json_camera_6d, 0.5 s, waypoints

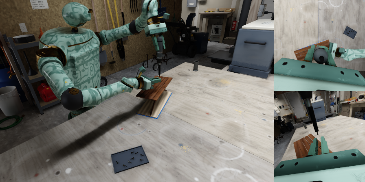R 126 -66 952, 85 -16 51, 53 38 -76, 12. L 125 -232 861, 27 95 13, -85 30 -44, 31. Base. Camera 601, -6 -87 -48
{"right": {"position": [0.126, -0.066, 0.952], "rotation": [0.068, -0.913, -0.402, 0.525, 0.375, -0.764], "gripper": 0.012}, "left": {"position": [0.125, -0.232, 0.861], "rotation": [0.457, -0.005, -0.889, -0.847, 0.303, -0.437], "gripper": 0.031}, "base": [0.000, 0.000, 0.000]}

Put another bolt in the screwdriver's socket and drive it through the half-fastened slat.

{"right": {"position": [0.113, -0.060, 0.945], "rotation": [0.153, -0.924, -0.350, 0.534, 0.376, -0.758], "gripper": 0.007}, "left": {"position": [0.130, -0.227, 0.870], "rotation": [0.457, -0.005, -0.890, -0.847, 0.303, -0.437], "gripper": 0.000}, "base": [0.000, 0.000, 0.000]}
